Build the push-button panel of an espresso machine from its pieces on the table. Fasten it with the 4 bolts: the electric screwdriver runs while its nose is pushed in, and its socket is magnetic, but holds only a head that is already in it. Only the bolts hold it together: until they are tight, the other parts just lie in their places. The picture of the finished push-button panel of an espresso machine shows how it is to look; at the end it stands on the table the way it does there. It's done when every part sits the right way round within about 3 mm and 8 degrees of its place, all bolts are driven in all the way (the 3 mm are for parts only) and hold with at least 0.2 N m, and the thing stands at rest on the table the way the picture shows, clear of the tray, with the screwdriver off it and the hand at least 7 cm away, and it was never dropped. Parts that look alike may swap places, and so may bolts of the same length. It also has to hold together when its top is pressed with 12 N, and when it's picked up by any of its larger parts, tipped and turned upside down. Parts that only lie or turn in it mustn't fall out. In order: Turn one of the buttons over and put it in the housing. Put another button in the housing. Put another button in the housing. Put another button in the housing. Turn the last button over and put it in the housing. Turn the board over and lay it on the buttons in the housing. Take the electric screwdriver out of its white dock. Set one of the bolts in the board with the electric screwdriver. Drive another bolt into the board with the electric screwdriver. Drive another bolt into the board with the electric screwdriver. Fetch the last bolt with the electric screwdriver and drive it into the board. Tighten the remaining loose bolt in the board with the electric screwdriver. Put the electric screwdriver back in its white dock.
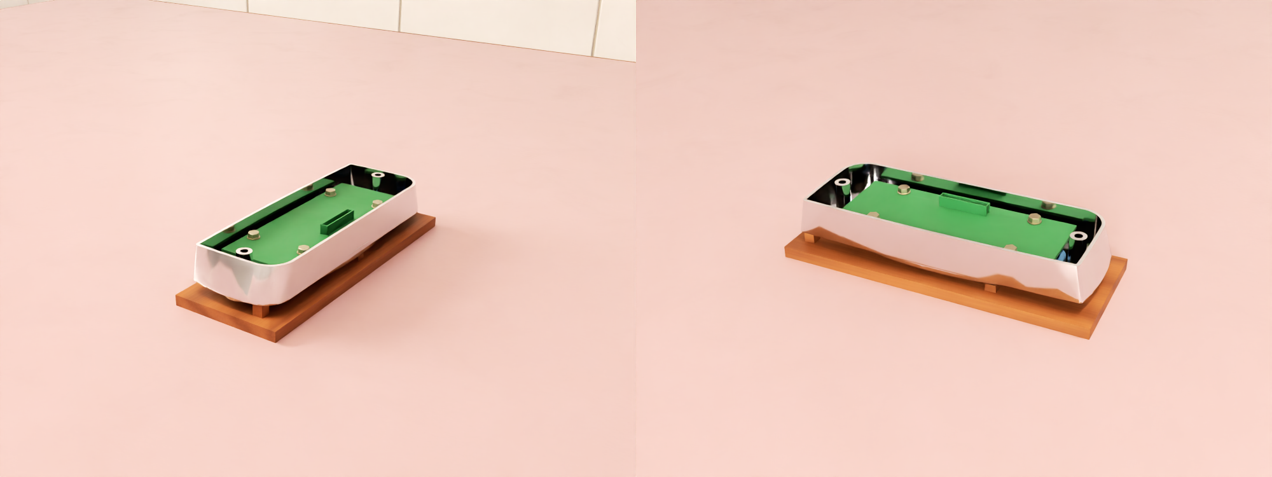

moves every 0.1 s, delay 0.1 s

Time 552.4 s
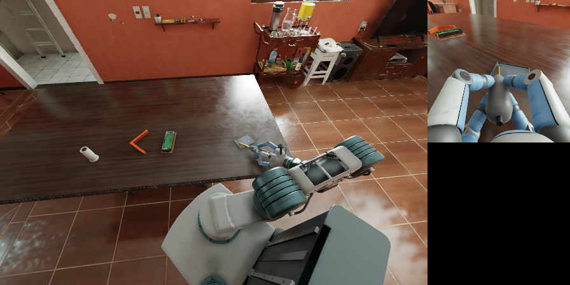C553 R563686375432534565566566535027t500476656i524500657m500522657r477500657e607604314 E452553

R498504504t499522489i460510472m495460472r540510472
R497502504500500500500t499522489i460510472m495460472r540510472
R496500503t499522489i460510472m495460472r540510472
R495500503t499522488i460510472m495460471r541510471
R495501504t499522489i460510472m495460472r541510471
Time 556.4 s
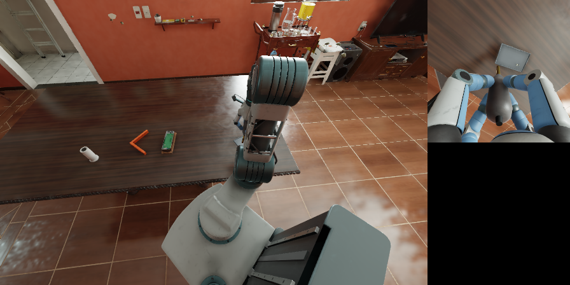C553 R543652388501600502600499505027t500476656i523500656m500522657r477500657e534549326 E452553

Rt499522489i461510473m494460472r541510471
Rt499522489i461510473m494460472r541510471
Rt499522489i461510473m494460471r541510470
Rt499522489i461510473m494460471r541510470
Rt499522488i461510472m494460471r541510470
Rt499522489i461510473m494460472r541510471
Rt499522489i461510473m494460472r541510471
Rt499522489i461510473m494460471r541510470
Rt499522489i461510473m494460471r541510470
Rt499522489i461510473m494460471r541510470
Rt499522489i461510473m494460472r541510471
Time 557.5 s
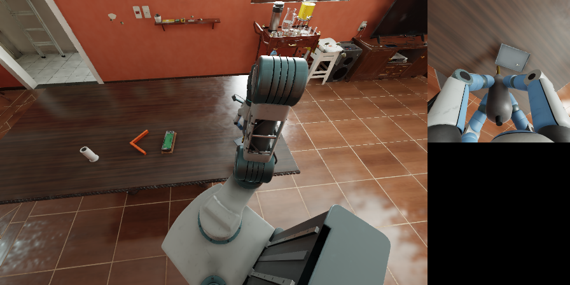C553 R543652388501600502600499505027t500476656i523500656m500522657r477500657e533549326 E452553

Rt499522489i461510473m494460472r541510471
Rt499522489i461510473m494460471r541510470
Rt499522489i461510473m494460471r541510470
Rt499522489i461510473m494460471r541510470
Rt499522489i461510473m494460471r541510470
Rt499522488i461510473m494460471r541510470
Rt499522488i461510473m494460471r541510470
Rt499522489i461510473m494460471r541510470
Rt499522489i461510473m494460471r541510470
Rt499522489i461510473m494460471r541510470
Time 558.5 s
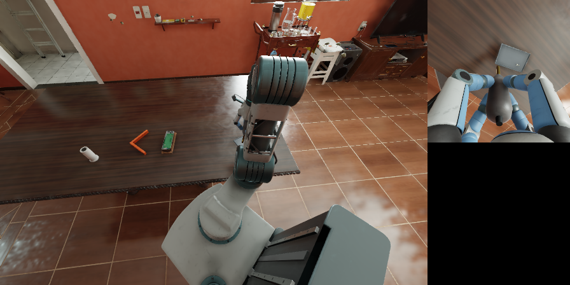C553 R543652388501600502600499505027t500476656i523500656m500522657r477500657e533549326 E452553

Rt499522488i461510473m494460471r541510470
Rt499522488i461510473m494460471r541510470
Rt499522489i461510473m494460471r541510470
Rt499522489i461510473m494460471r541510470
Rt499522489i461510473m494460471r541510470
Rt499522488i461510473m494460471r541510470
Rt499522488i461510473m494460471r541510470
Rt499522489i461510473m494460471r541510470
Rt499522489i461510473m494460471r541510470
Rt499522489i461510473m494460471r541510470
Rt499522488i461510473m494460471r541510470
Rt499522488i461510473m494460471r541510470
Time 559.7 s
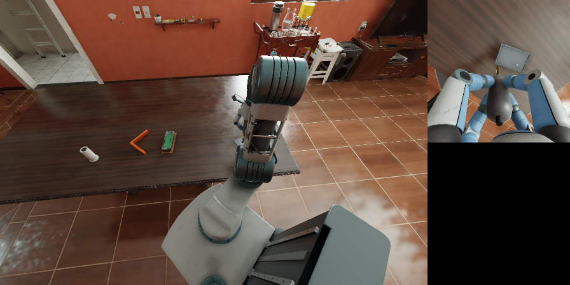C553 R543652388501600502600499505027t500476656i523500656m500522657r477500657e533549326 E452553

Rt499522489i461510473m494460471r541510470
Rt499522489i461510473m494460471r541510470
Rt499522489i461510473m494460471r541510470
Rt499522489i462510473m494460471r541510470
Rt499522489i462510473m494460471r541510470
Rt499522489i462510473m494460471r541510470
Rt499522489i462510474m494460472r541510470
Rt499522489i462510474m494460472r541510470
Rt499522489i462510474m494460472r541510470
Rt499522489i462510474m494460471r541510470
Rt499522489i462510474m494460471r541510470
Rt499522489i462510474m494460472r541510470
Rt499522489i462510474m494460472r541510470
Rt499522489i462510474m494460471r541510470
Rt499522489i462510474m494460471r541510470
Rt499522489i462511474m494460471r541510470
